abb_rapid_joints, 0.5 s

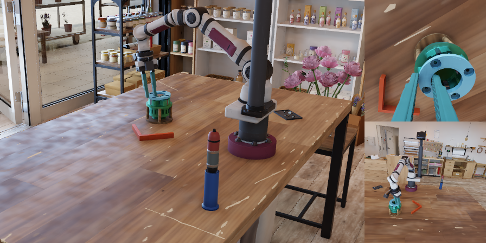R joints 7 54 61 -153 -92 54, 474 -63 114, -20 3 -98, -56 -82 9, 22. Camera -580 1514 665, 47 -82 -33, -86 -51 3
MoveAbsJ [7.5,54.0,60.8,-152.7,-92.3,54.4], vmax, fine, tool0;
g_MoveTo 22.0;

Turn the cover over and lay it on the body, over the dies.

MoveAbsJ [9.0,53.5,62.2,-150.9,-90.7,50.5], vmax, fine, tool0;
g_MoveTo 0.0;
